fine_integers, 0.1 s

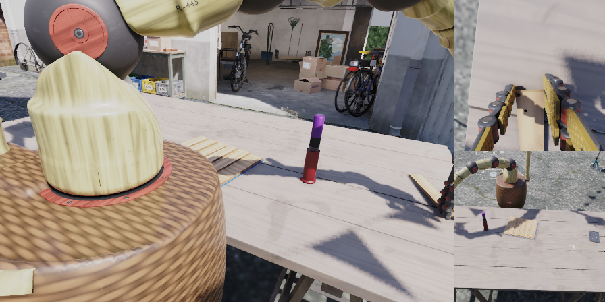R 578 -583 35, 0 0 -100, -27 96 0, 38. Base. Camera -210 -321 437, 82 41 -41, 46 -89 4
57754,-58292,3517,4206,-31124,-59,3786,0,0,0

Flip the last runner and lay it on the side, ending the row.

57770,-58340,6636,4202,-31138,-56,3641,1,-23,1
